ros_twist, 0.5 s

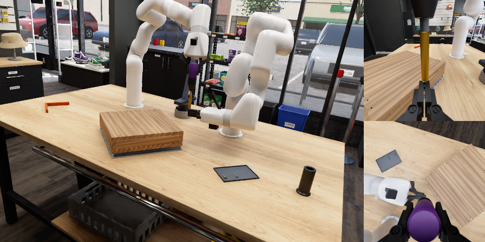R 300 199 345, 40 15 -90, 33 -94 -2, 36. L 304 224 149, 8 -99 -8, -100 -8 0, 2. Camera 1324 738 522, -82 -46 -34, -51 85 9

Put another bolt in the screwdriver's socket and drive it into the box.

right_twist: {linear: {x: 0.001, y: -0.001, z: -0.013}, angular: {x: 0.00, y: 0.00, z: 0.00}}
right_gripper: {position: 0.001}
left_twist: {linear: {x: 0.000, y: 0.000, z: 0.000}, angular: {x: 0.00, y: 0.00, z: 0.00}}
left_gripper: {position: 0.000}
